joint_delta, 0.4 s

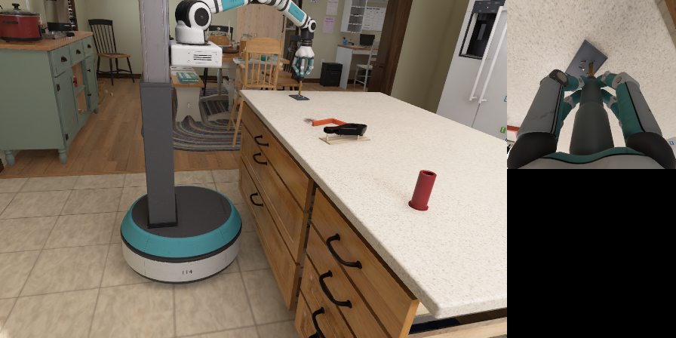R joints -27 64 50 0 65 37, 703 332 898, 1 0 -100, 98 -17 1, 23, tips 0 -23 146, 21 -6 146, 11 14 146, -10 14 146, -18 -6 146. Torso joints 695. Base. Camera -65 -1516 1184, 25 88 -41, 97 -24 6

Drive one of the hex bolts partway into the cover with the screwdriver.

R501506500500494499485t502528482i457512461m475465464r523469468l542513461 B500500500
